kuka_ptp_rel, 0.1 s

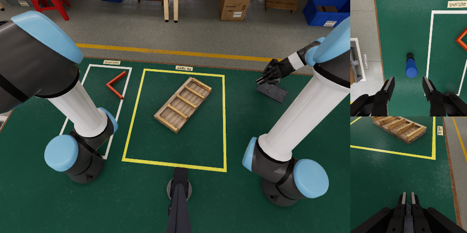R joints -26 23 109 104 58 -136, 578 -378 64, -14 66 -74, 98 21 -1, 8. L joints -58 -7 107 100 90 -58, 403 720 274, 0 0 -100, 0 -100 0, 58. Camera -96 7 845, 47 5 -88, 11 -99 0

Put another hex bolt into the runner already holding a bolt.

R: PTP_REL {A1 -0.19, A2 0.26, A3 -0.03, A4 0.13, A5 0.09, A6 -0.19}
R: GRIP(9.0)
